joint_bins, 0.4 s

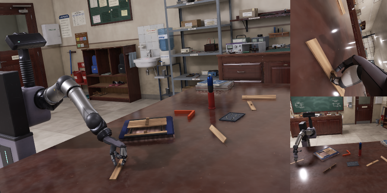R joints 27 121 58 61 -139 20 97, -74 -775 19, -30 -17 -94, 44 -90 3, 8, tips 12 25 104, 13 54 105, 5 37 62, -8 34 56. Torso joints 611. Base. Camera -891 -1633 526, 75 63 -20, 62 -78 -11

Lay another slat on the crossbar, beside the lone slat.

128 127 127 127 128 128 128 1 128 132 128 128 124 128 128 128 128 128 128 128 128 128 128 128
